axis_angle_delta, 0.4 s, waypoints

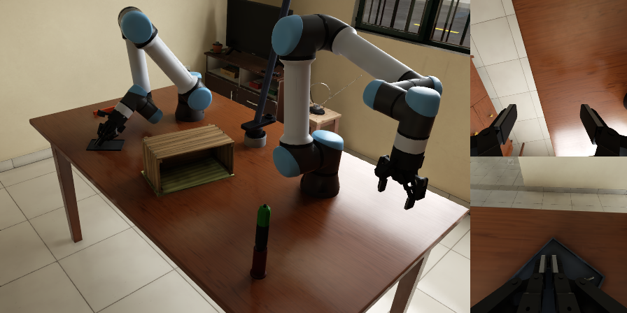R 568 -389 788, 77 5 -64, 6 -100 0, 7. L 275 794 1021, -1 -1 -100, -21 -98 1, 84. Camera 1223 1163 1638, -60 -63 -49, -74 67 4

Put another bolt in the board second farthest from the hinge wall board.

right position: -3.3 5.3 13.2; rotation: -0.64 0.08 0.76 27.4; gripper: 0.8
left position: 0.0 0.0 0.0; rotation: 0.91 0.40 0.00 0.4
